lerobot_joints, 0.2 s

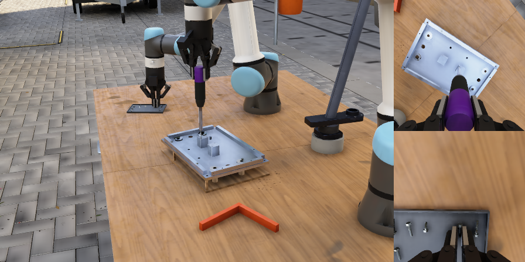R joints -39 9 134 146 89 -109, 464 -569 789, 4 -1 -100, -94 34 -4, 5. L joints 39 9 90 99 90 84, 404 -32 1044, 0 0 -100, 71 -71 1, 31. Camera 708 1235 1393, -21 -90 -38, -97 24 -4
{"right_j1.pos": -38.8, "right_j2.pos": 9.4, "right_j3.pos": 134.4, "right_j4.pos": 145.6, "right_j5.pos": 89.2, "right_j6.pos": -108.7, "right_grip.pos": 6, "left_j1.pos": 39.1, "left_j2.pos": 8.7, "left_j3.pos": 90.0, "left_j4.pos": 98.7, "left_j5.pos": 90.0, "left_j6.pos": 84.0, "left_grip.pos": 36}

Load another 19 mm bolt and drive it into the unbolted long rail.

{"right_j1.pos": -38.9, "right_j2.pos": 9.6, "right_j3.pos": 134.5, "right_j4.pos": 145.9, "right_j5.pos": 89.2, "right_j6.pos": -108.8, "right_grip.pos": 9, "left_j1.pos": 39.1, "left_j2.pos": 8.8, "left_j3.pos": 90.5, "left_j4.pos": 99.3, "left_j5.pos": 90.0, "left_j6.pos": 84.0, "left_grip.pos": 0}
